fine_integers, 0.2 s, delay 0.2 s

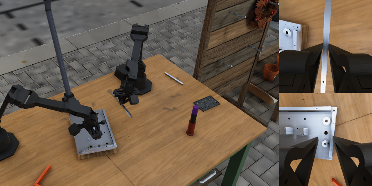R 404 -72 898, -5 29 -96, 96 -26 -13, 32. L 243 208 859, -19 -15 -97, 22 96 -19, 11. Camera 1455 -764 2194, -58 52 -63, 63 77 7
40405,-7186,89781,-22977,-17174,-1984,3151,24268,20783,85888,-3557,-29342,2602,1071

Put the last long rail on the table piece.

39409,-6431,91989,-20431,-16533,-3491,3115,25960,18280,89586,-5598,-29843,5666,71
